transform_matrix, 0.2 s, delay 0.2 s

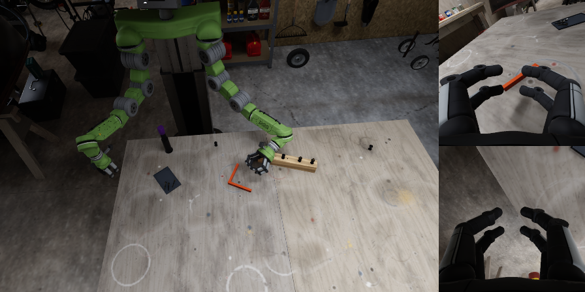R 560 -370 137, 0 -1 -100, 50 87 -1, 28, tips 18 -22 147, 18 22 147, -18 22 147, -18 -22 147. L 590 355 108, 59 -74 -33, -81 -50 -32, 26, tips 18 21 130, 18 -21 130, -18 -21 131, -18 21 130. Base. Camera 1278 241 1286, -59 -3 -81, 4 100 -7
right matrix: -0.868 0.497 -0.004 0.560 0.497 0.868 -0.007 -0.370 0.000 -0.008 -1.000 0.137; gripper: 0.028; thumb: 0.018 -0.022 0.147; index: 0.018 0.022 0.147; middle: -0.018 0.022 0.147; ring: -0.018 -0.022 0.147
left matrix: -0.070 -0.807 0.586 0.590 -0.455 -0.497 -0.739 0.355 0.888 -0.319 -0.332 0.108; gripper: 0.026; thumb: 0.018 0.021 0.130; index: 0.018 -0.021 0.130; middle: -0.018 -0.021 0.131; ring: -0.018 0.021 0.130
base: 0.000 0.000 0.000

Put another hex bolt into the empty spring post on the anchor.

right matrix: -0.868 0.497 -0.004 0.560 0.497 0.868 -0.006 -0.370 0.000 -0.007 -1.000 0.137; thumb: 0.018 -0.022 0.146
left matrix: -0.284 -0.907 0.311 0.605 -0.601 -0.085 -0.795 0.262 0.747 -0.413 -0.521 0.099; middle: -0.018 -0.021 0.130
